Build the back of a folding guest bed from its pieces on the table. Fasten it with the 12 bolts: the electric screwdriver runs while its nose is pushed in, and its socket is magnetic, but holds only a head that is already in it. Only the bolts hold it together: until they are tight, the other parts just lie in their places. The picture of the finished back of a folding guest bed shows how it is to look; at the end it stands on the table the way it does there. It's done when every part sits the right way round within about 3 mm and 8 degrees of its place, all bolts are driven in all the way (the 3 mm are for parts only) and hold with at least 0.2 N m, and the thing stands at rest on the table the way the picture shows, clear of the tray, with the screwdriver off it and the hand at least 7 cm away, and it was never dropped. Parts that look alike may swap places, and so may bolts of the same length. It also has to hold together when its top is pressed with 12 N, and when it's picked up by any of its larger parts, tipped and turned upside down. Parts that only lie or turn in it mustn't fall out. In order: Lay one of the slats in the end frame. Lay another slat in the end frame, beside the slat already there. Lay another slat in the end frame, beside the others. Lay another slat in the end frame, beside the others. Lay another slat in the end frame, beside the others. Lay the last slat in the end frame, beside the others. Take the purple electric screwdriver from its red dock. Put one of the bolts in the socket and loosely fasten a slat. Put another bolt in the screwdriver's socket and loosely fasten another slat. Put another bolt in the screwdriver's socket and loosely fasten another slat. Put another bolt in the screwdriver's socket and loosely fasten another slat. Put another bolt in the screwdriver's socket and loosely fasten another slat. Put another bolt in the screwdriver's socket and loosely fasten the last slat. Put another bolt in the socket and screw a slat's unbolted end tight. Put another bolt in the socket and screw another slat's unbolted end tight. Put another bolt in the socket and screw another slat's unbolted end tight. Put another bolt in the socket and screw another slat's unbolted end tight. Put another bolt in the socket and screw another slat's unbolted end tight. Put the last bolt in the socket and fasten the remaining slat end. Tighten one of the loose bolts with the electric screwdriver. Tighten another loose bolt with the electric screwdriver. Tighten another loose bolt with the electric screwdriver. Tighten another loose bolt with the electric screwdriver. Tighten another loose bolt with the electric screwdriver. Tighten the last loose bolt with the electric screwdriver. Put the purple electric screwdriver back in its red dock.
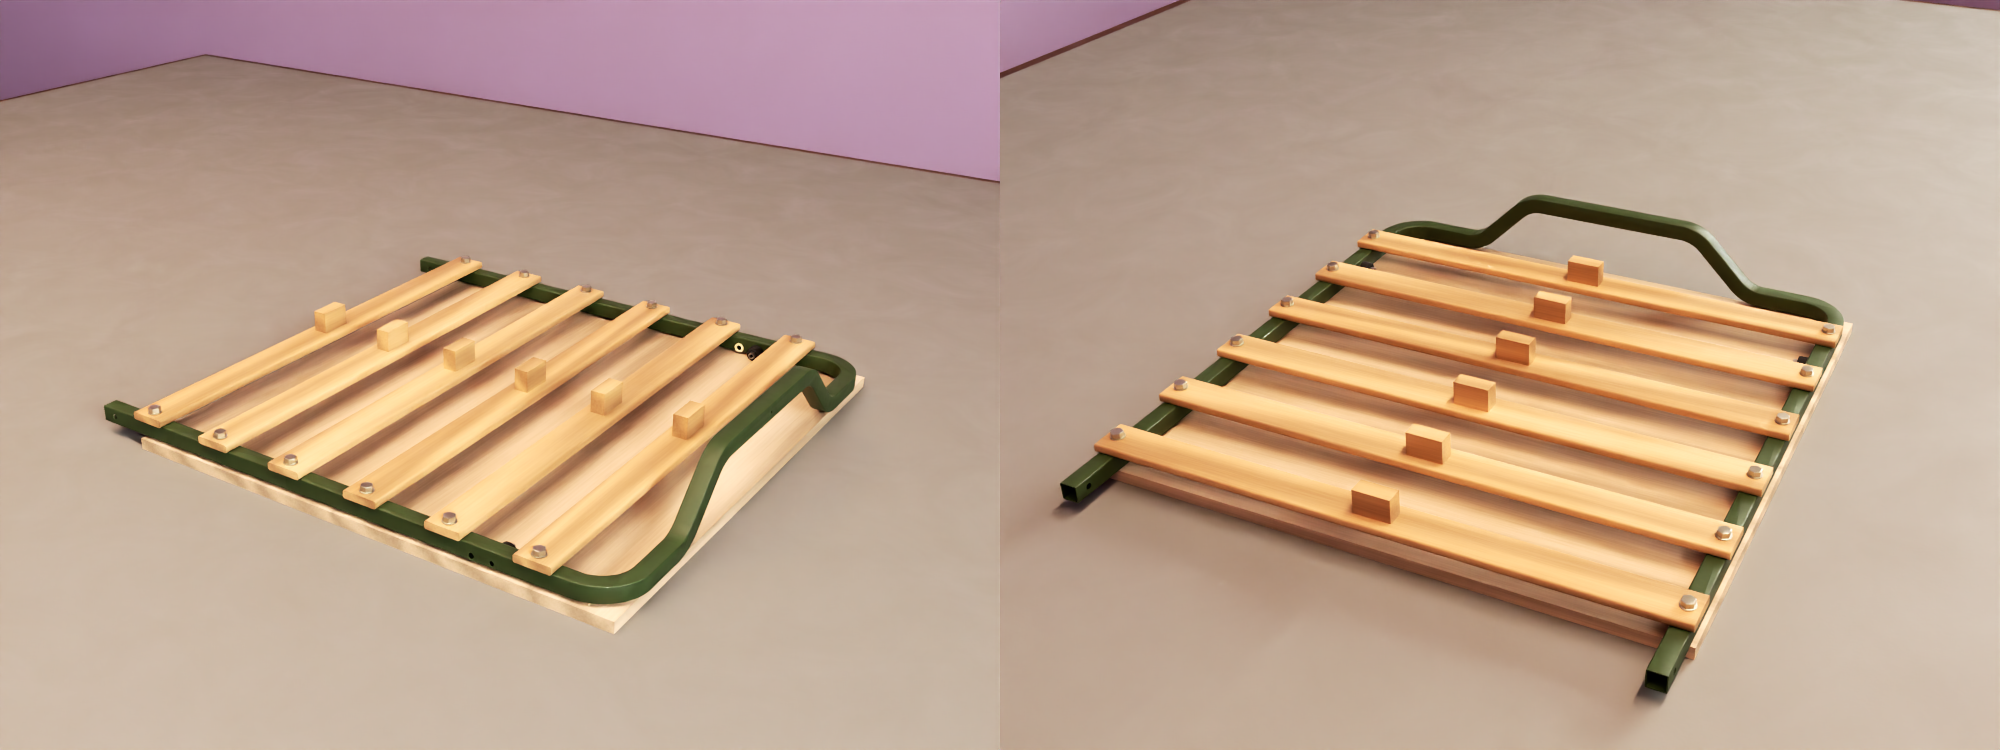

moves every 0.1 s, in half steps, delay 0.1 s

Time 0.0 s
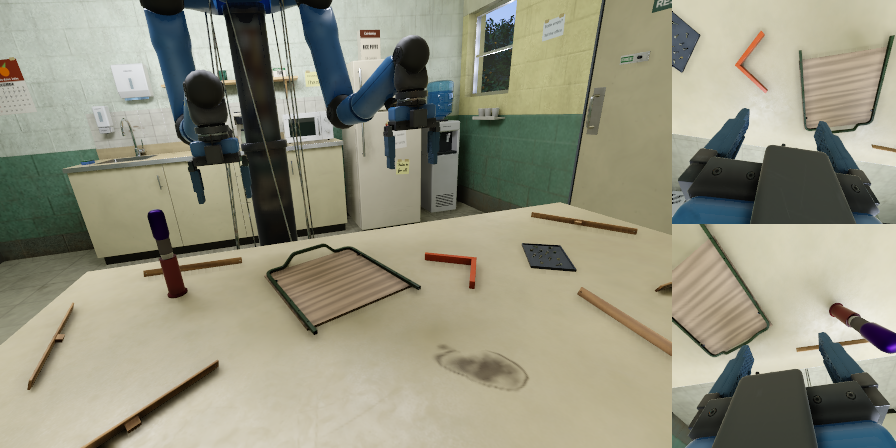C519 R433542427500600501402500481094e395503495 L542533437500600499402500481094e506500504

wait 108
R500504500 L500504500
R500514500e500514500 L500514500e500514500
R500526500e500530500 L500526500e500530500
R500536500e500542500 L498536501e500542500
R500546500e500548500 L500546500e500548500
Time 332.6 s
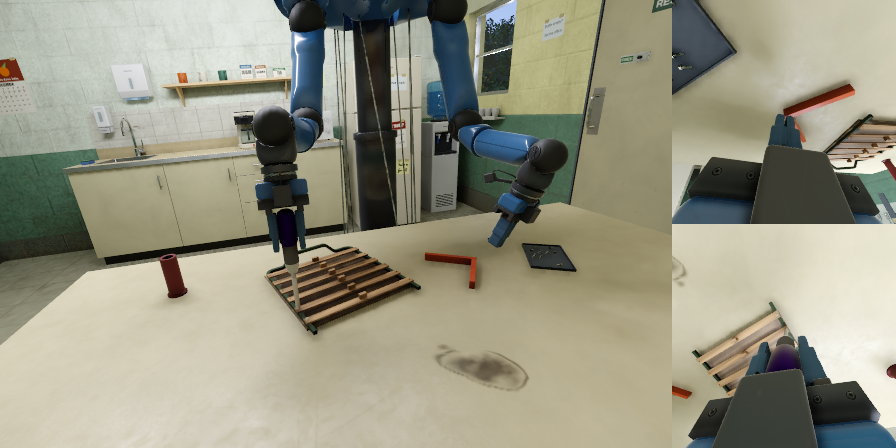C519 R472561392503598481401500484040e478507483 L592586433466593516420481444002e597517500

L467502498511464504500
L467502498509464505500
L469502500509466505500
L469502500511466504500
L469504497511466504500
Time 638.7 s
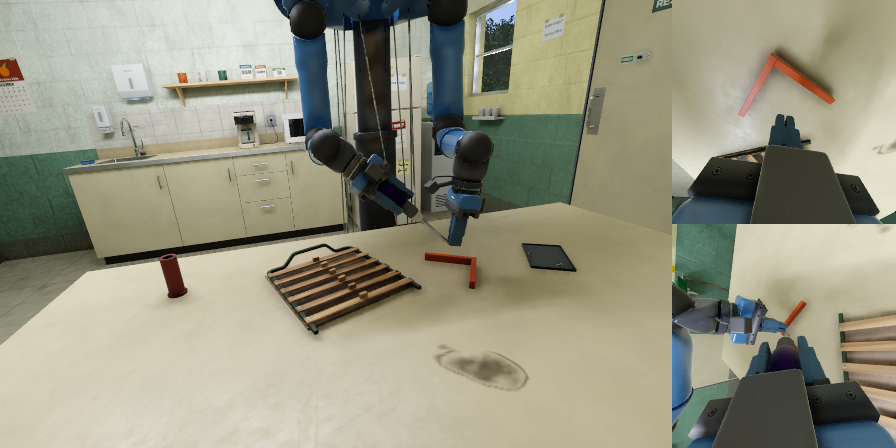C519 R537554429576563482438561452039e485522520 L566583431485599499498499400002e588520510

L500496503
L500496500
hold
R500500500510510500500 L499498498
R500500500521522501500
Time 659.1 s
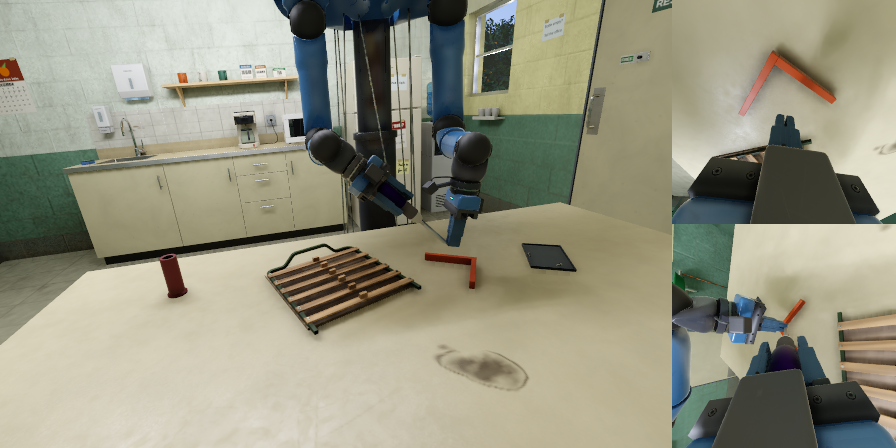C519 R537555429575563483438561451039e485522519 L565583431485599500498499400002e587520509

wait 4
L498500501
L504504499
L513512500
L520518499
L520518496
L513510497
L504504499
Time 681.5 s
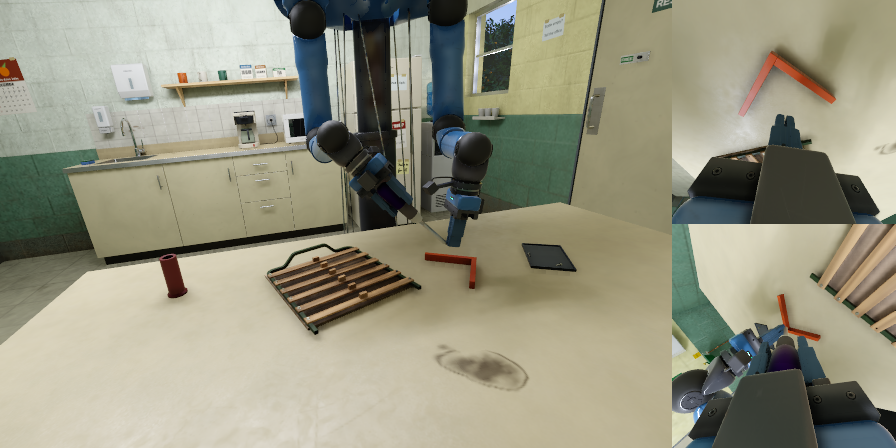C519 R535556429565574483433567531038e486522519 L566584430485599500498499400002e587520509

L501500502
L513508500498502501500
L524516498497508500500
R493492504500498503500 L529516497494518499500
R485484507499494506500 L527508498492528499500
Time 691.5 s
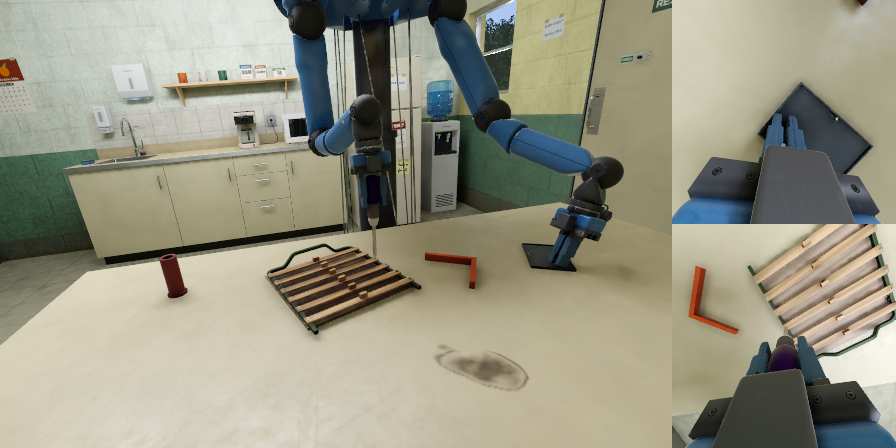C519 R519558445502599484401500485038e488523526 L630600427466594494484500599009e614511493

R500502500
hold
R501500502
hold
hold
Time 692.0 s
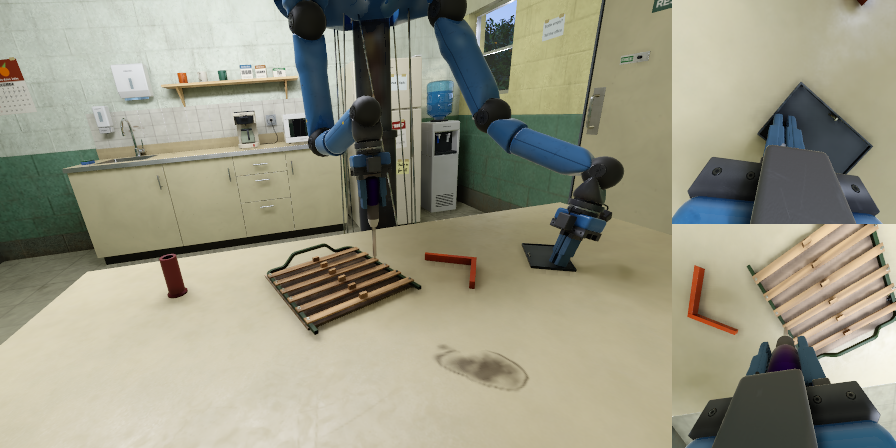C519 R519559445502599484401500485038e488523526 L630600427466594495484500599006e614511493

hold
hold
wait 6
R500500500
R499502498
R499504498
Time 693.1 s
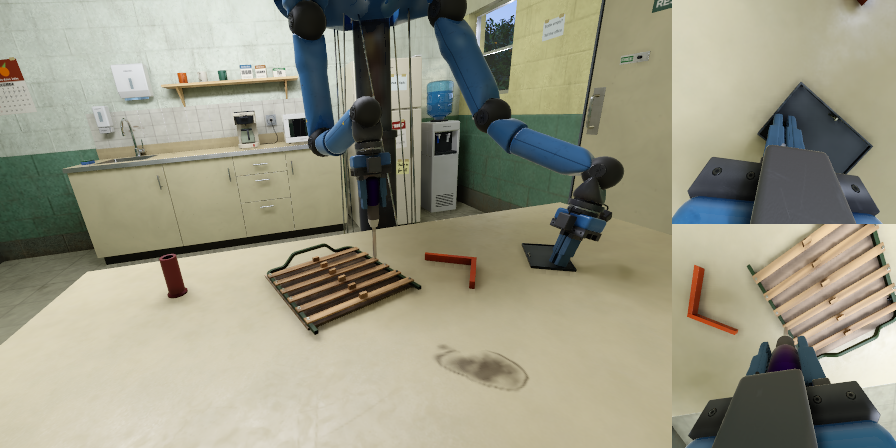C519 R519560445502599484401500485038e488523526 L630600427466594495484500599006e614511493

hold
R500500500
hold
hold
hold
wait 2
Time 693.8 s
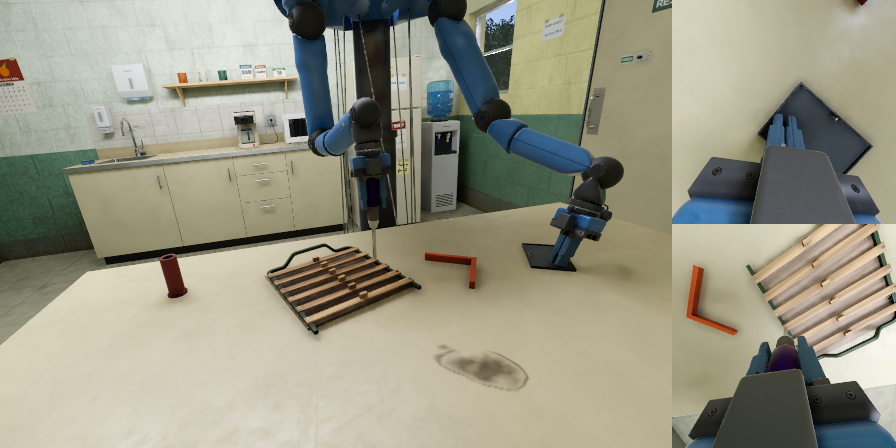C519 R519560445502599484401500485038e487523526 L630600427466594494484500599006e614511493

hold
hold
hold
R500500503
hold
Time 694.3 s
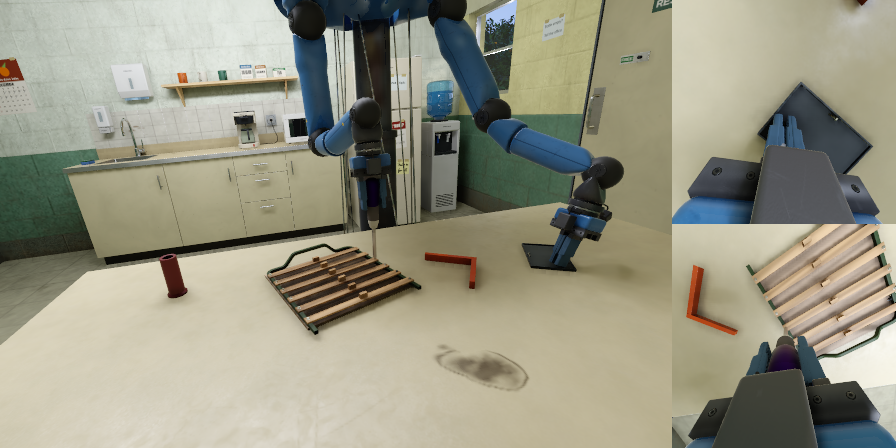C519 R519560445502599484401500485038e487523526 L630600427466594494484500599006e614511493

R501500504
hold
R501498504
hold
R500498503
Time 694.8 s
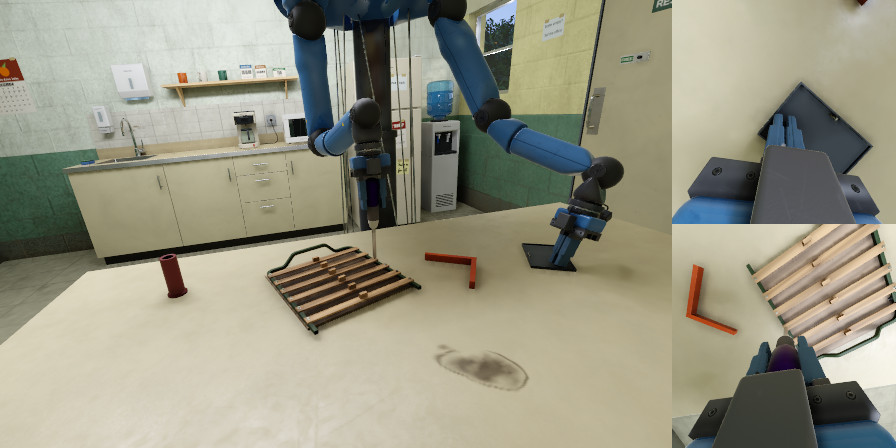C519 R519560446502599483401500485038e487523527 L630600427466594495484500599006e614511493

R500498500
R500500497
hold
R500498500
hold
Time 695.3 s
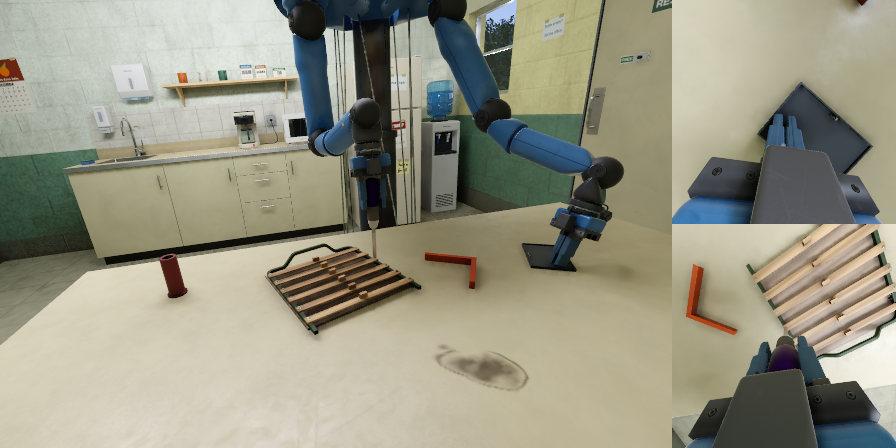C519 R519560446502599484401500485038e487523527 L630600427466594495484500599006e614511493

hold
hold
hold
hold
hold
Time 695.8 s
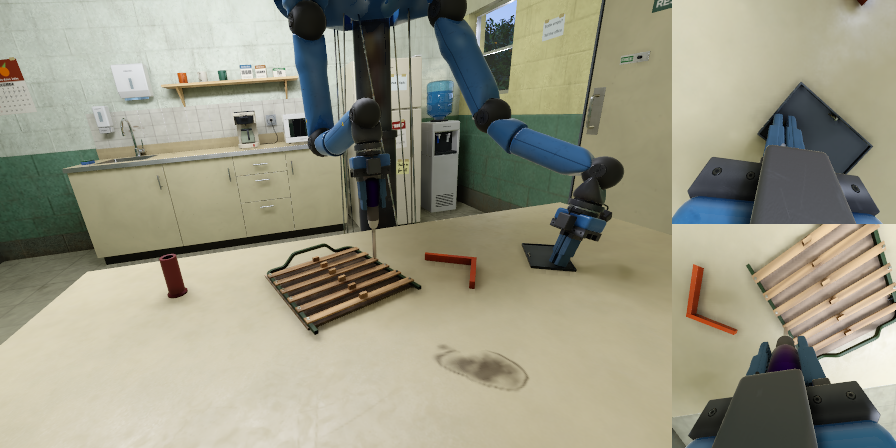C519 R519560446502599484401500485038e487523527 L630600427466594495484500599006e614511493

hold
R500500500
hold
R502500499
hold
R500500500
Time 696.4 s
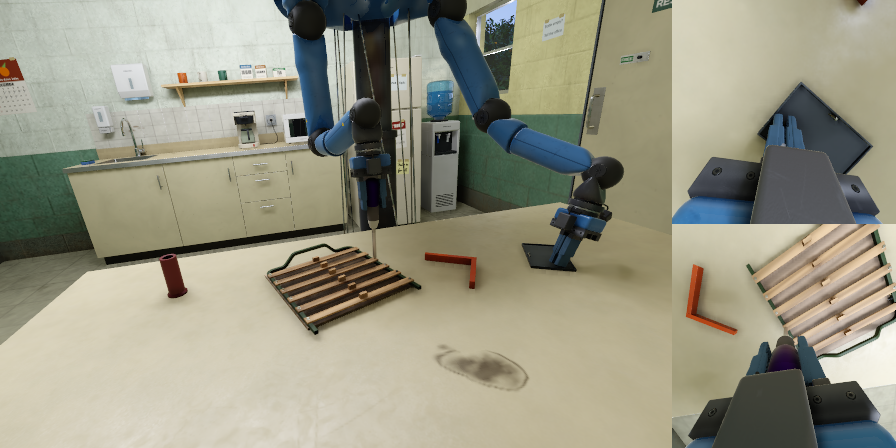C519 R519560446502599484401500485038e487523526 L630600427466594494484500599006e614511493

hold
hold
hold
hold
hold
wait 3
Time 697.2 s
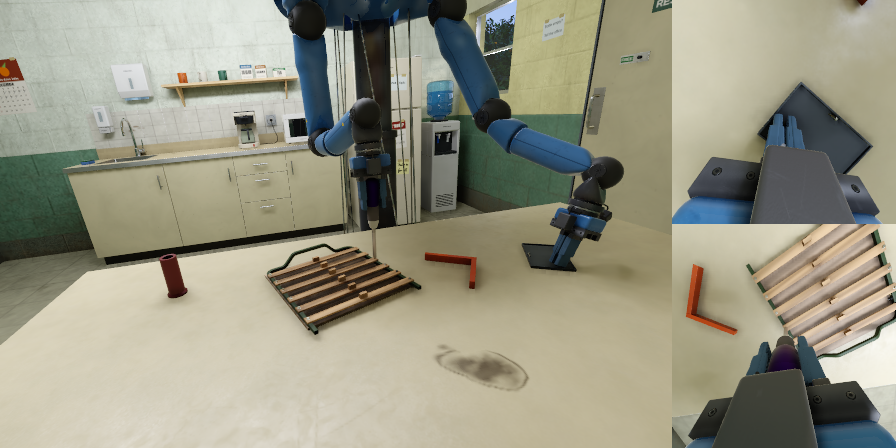C519 R519560446502599484401500485038e487523526 L630600427466594494484500599006e614511493

hold
hold
hold
hold
hold
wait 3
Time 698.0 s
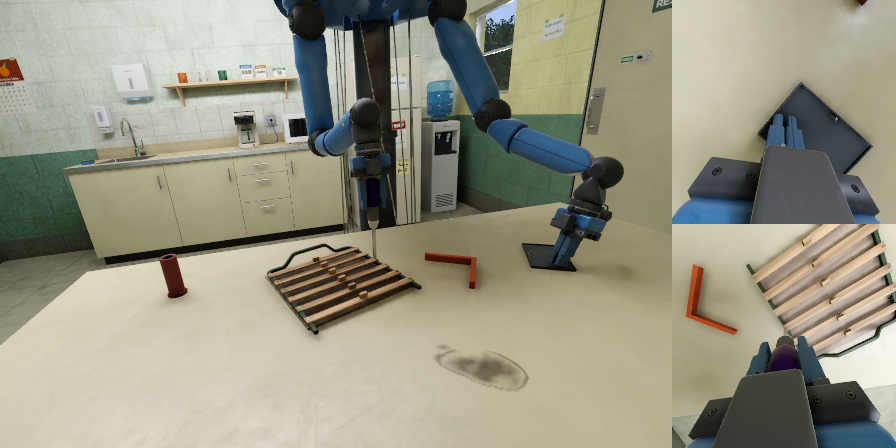C519 R519560446502599484401500485038e487523526 L630600427466594494484500599006e614511493

hold
R500502500 L502494506
R500504500 L506486513
R500506500 L508492516
R500508500 L506508513
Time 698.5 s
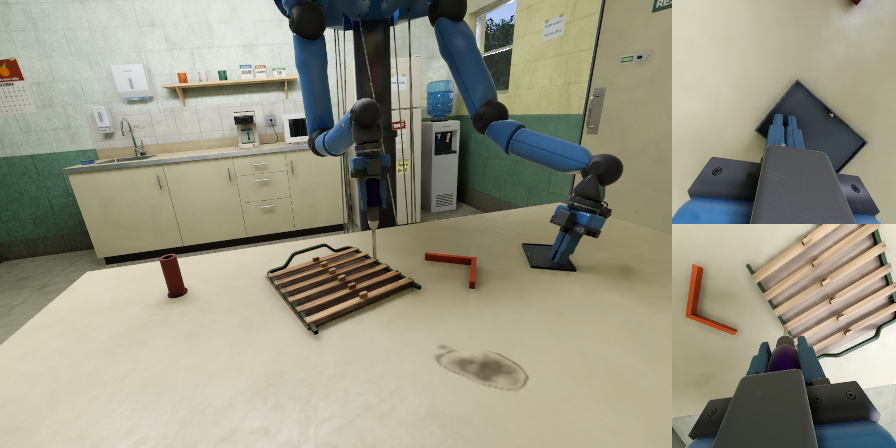C519 R519560446502599484401500485038e487523526 L631599428466594494484500599006e613513495

R500510500 L504512507
R502510499 L501506502500500500514
R502510499 L502500499500500500506
hold
R500510500
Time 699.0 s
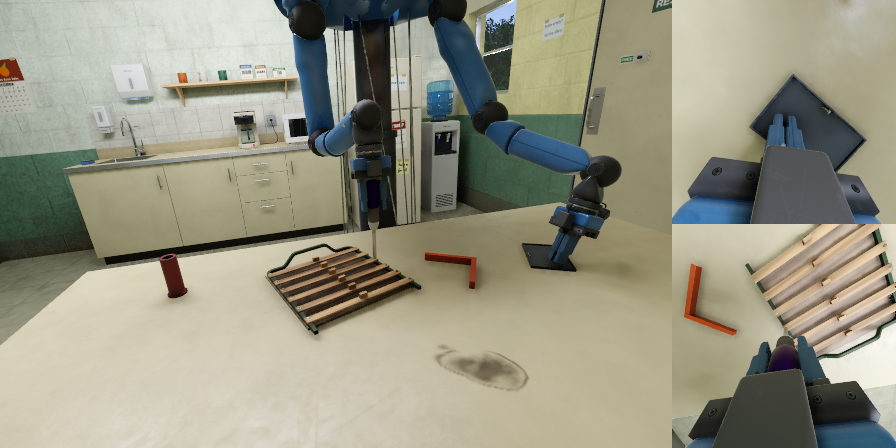C519 R519561445502599484401499485038e487523526 L632600430466594494484500599006e613513496

L499500498
R500512500
hold
R500512500
hold
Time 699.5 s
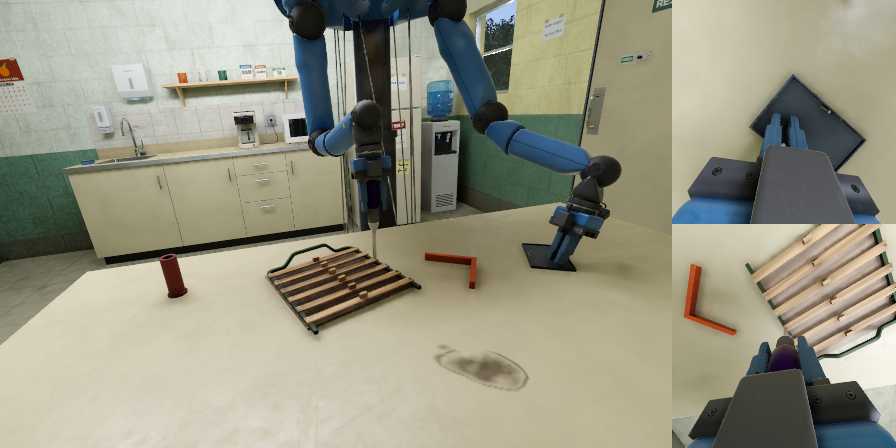C519 R519561446502599484401499485038e487523526 L631600430466594494484500599012e613513496

R500512500 L499486498500500497500
L499466498501500494497
L493454501501504486500
L487452500502506475500
L483476498503508469500
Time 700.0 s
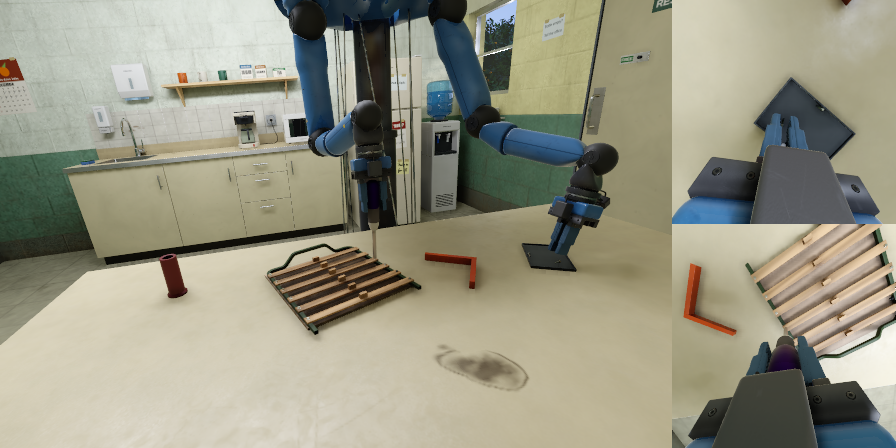C519 R520562446502599484401499485038e487523526 L631592430474596495486501599008e610515500

L485508497503508469500
L487526497504506476500
L490524498502504483500
L496516498502502490500
hold
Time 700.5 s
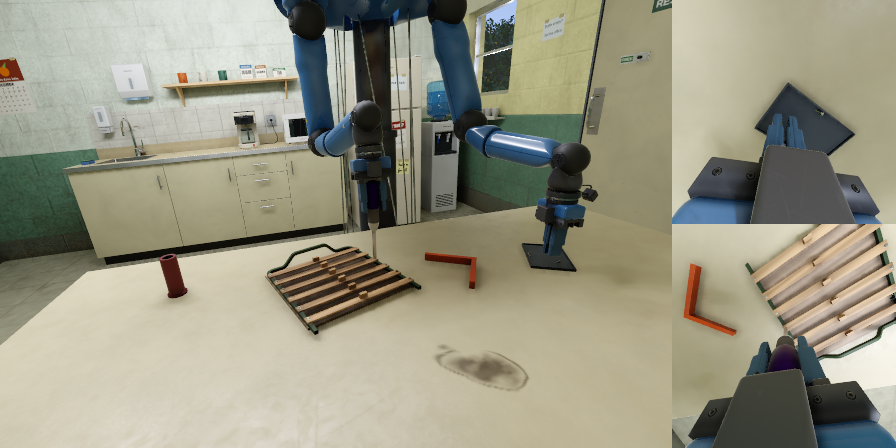C519 R519562445502599484401499485038e487523526 L627595430496600499492501600008e602518503

hold
hold
hold
hold
hold
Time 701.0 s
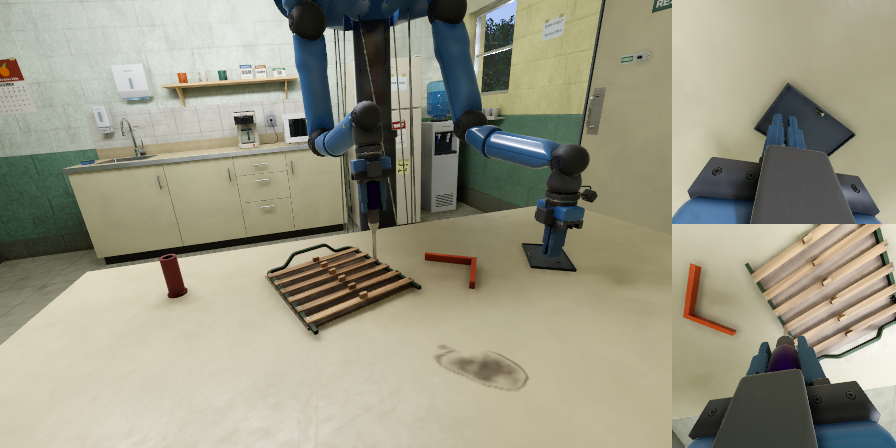C519 R519562446502599484401499485038e487523526 L627595430497600500492500600008e602518503

hold
R500508500
hold
hold
hold
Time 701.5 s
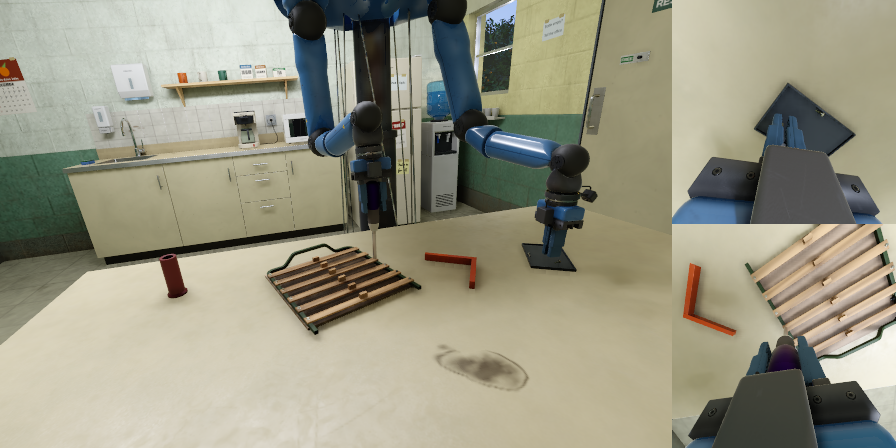C519 R519562446502599484401499485038e487523527 L627595430497600500492500600008e602518503

hold
hold
hold
hold
hold
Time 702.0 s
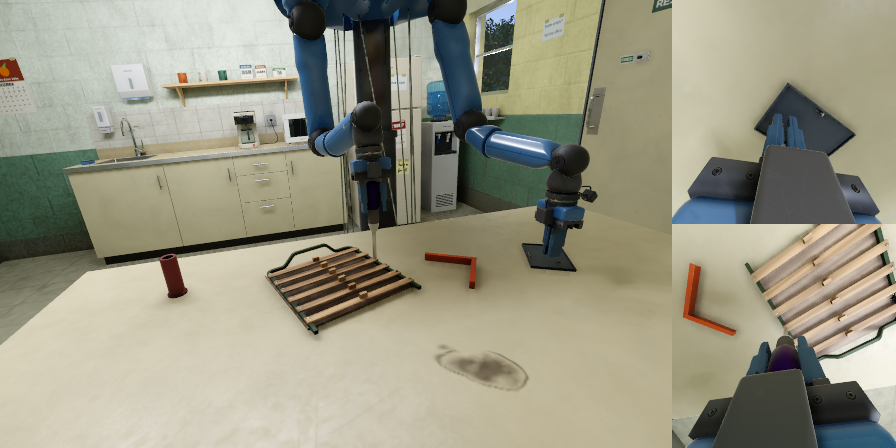C519 R519562446502599484401499484038e487523527 L627595430497600500492500600008e602518503

hold
hold
hold
R500504500
R500500500
